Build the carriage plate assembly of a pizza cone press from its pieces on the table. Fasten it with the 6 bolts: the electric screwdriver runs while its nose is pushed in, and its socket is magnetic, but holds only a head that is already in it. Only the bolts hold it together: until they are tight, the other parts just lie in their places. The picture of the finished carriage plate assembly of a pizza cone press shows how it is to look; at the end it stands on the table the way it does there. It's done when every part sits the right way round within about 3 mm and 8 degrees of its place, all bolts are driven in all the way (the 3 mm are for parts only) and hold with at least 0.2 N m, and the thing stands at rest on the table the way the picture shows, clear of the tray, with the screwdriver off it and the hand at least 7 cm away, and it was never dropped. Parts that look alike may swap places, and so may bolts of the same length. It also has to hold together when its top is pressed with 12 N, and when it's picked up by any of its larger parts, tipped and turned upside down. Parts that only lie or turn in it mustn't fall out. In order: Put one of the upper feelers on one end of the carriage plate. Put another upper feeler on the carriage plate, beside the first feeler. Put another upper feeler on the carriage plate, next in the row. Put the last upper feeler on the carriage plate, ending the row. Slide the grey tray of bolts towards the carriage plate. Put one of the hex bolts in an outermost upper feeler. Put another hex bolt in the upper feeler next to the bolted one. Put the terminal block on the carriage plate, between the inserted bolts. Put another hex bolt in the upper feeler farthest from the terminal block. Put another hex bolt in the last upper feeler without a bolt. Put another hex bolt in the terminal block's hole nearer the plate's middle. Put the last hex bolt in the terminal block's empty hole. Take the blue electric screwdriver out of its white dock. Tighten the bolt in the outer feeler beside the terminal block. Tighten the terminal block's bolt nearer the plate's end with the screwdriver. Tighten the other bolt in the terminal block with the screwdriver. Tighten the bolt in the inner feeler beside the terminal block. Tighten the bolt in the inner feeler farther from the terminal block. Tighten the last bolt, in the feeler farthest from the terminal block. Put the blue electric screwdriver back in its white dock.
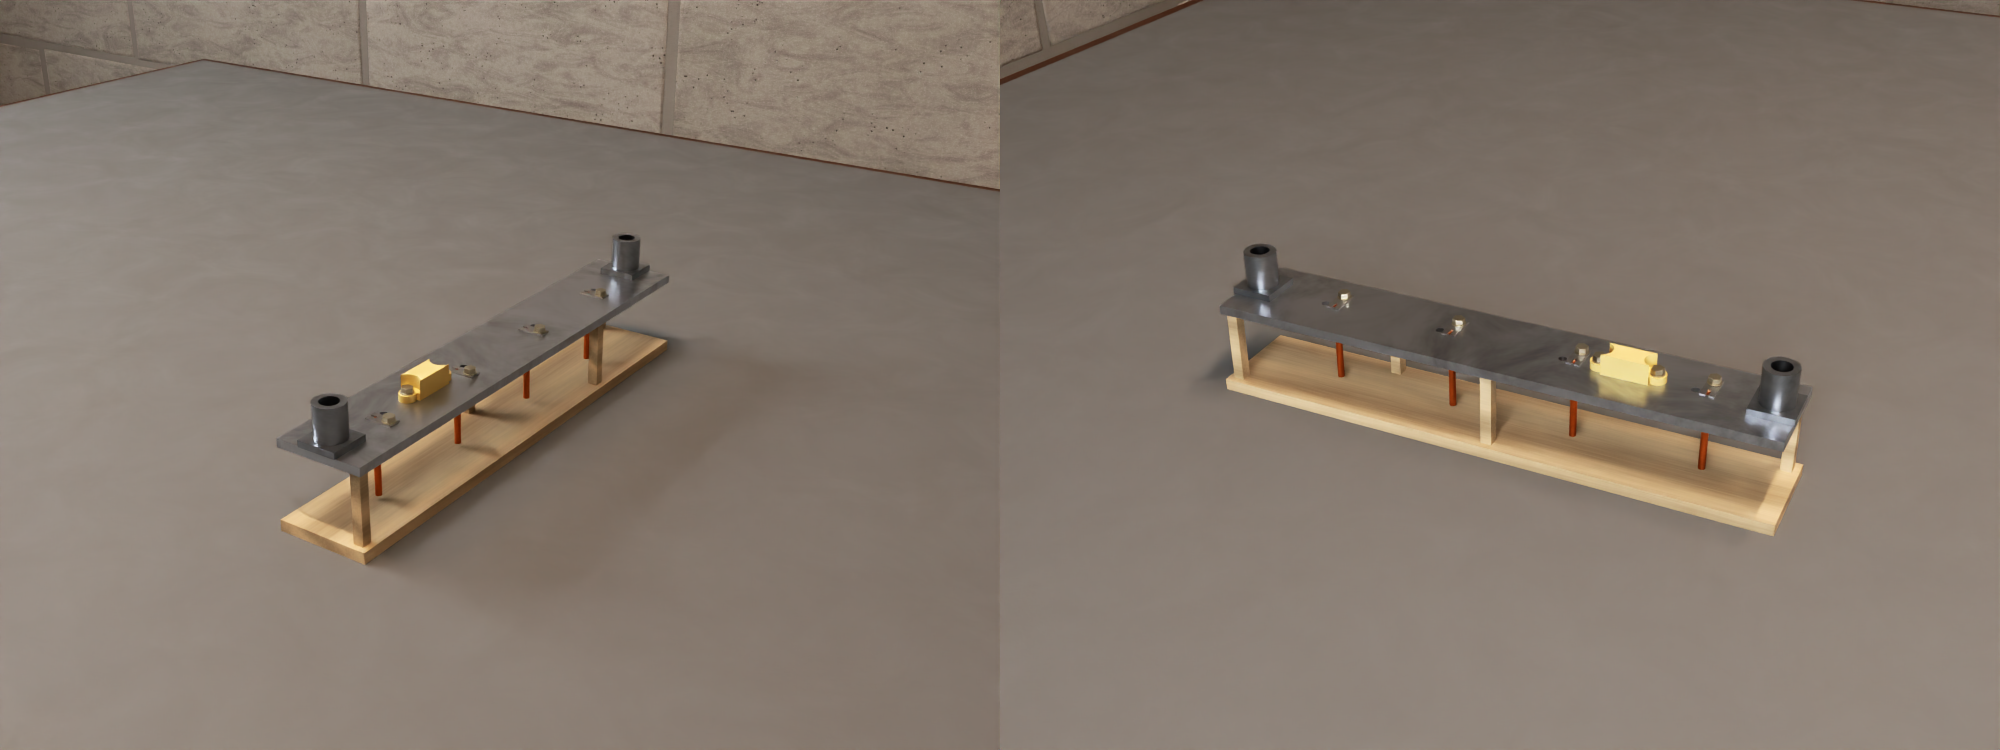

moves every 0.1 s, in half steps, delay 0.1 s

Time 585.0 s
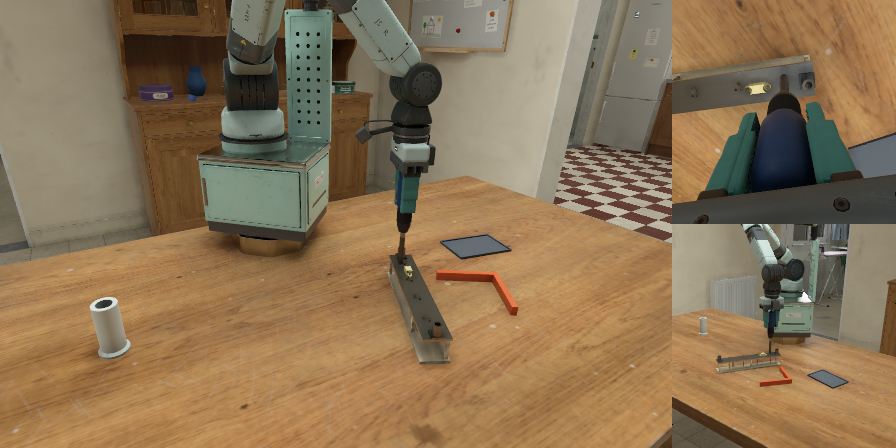C523 R536574445500600500489500599036e477459436

R500494500
R500492500
R500490500
R500488500
R501488498
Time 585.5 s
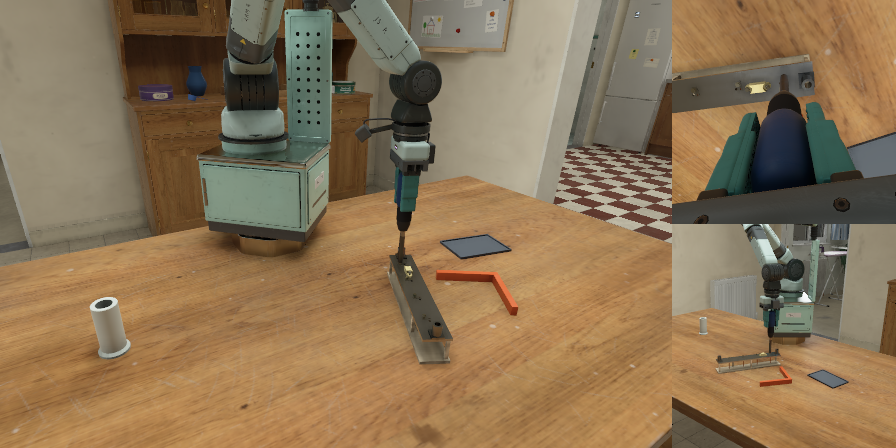C523 R536573445500600500489500599036e476458437

R502486497
R504482493500502500500
R507480488500504500500
R511484481500506500500e493506492
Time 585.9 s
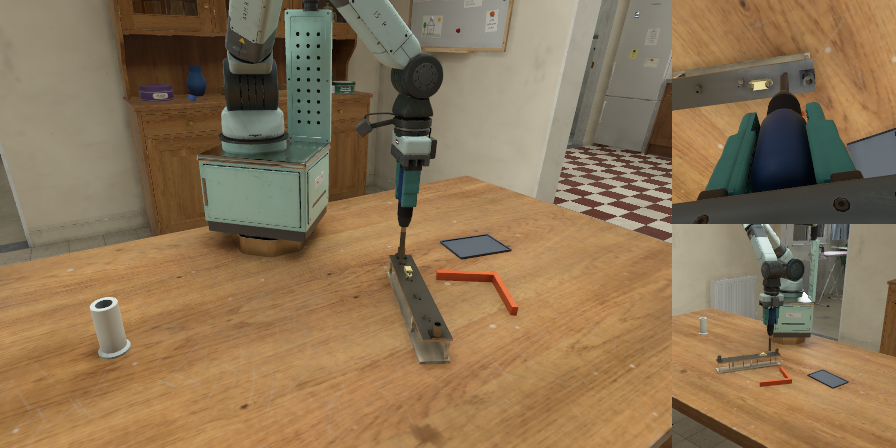C523 R537570444500600500490500599036e475457437

R510492478
R508502482500504500500
R506508490
R502508497
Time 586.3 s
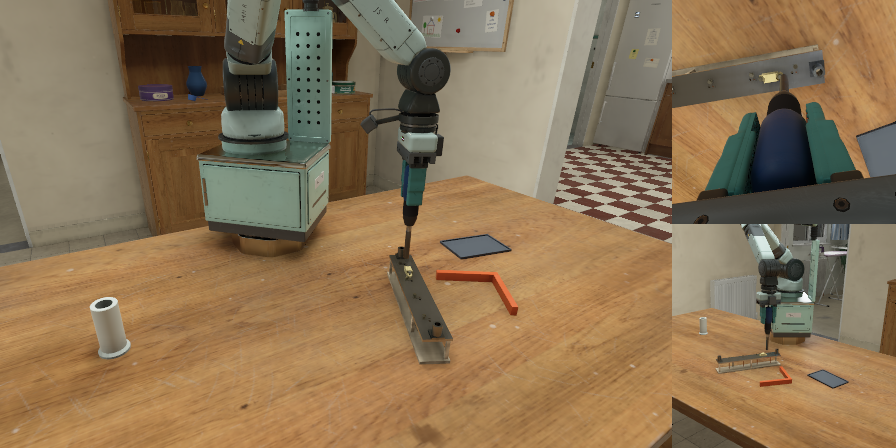C523 R539569440500600500493500600036e475460435

R500506500
hold
hold
hold
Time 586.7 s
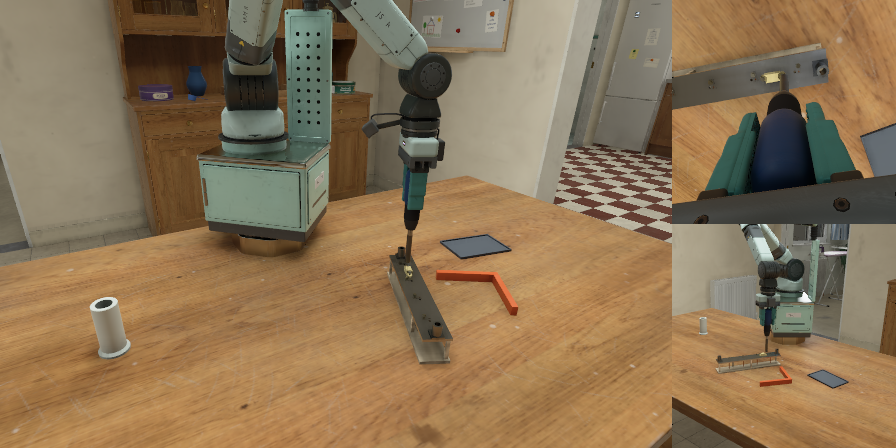C523 R539570440500600500493500600036e476460435

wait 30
R499502502
R499504502
R500504500
R501502498
R500502500
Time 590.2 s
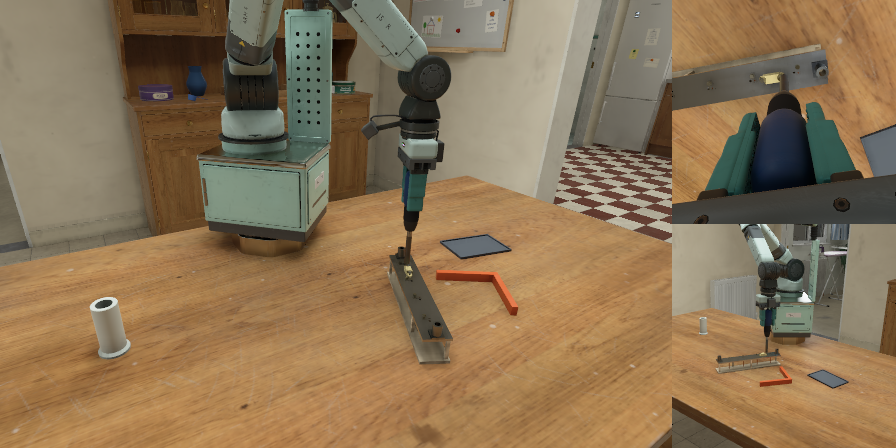C523 R539571440500600500493500600036e476460435

R500502500
hold
R499502497
R500502496
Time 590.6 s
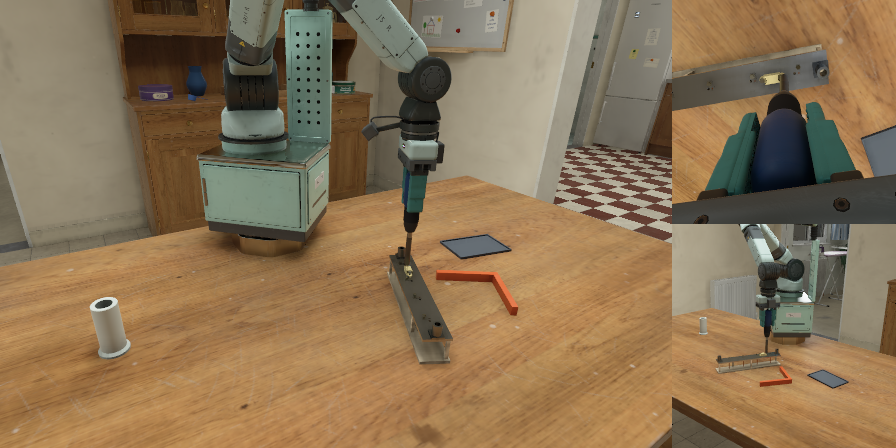C523 R539572440500600500493500600036e476461435

hold
R499502497
R499502497
hold
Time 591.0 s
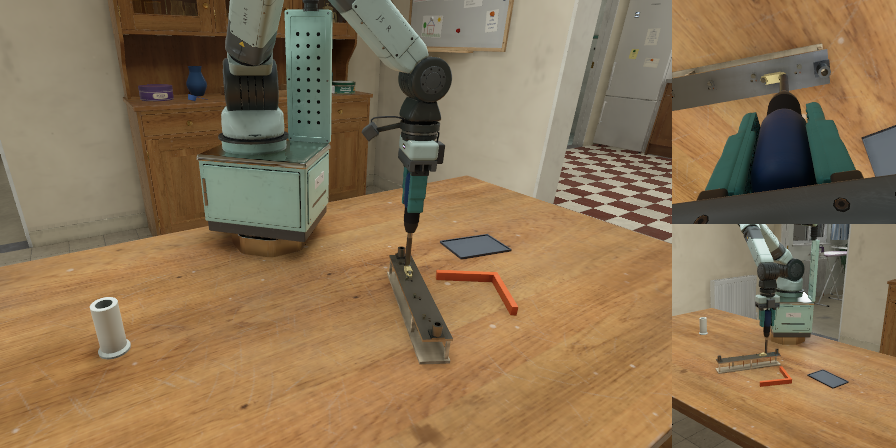C523 R539572439500600500493500600036e476461434

R499502497
R499502497
R500502496
hold
R500502500
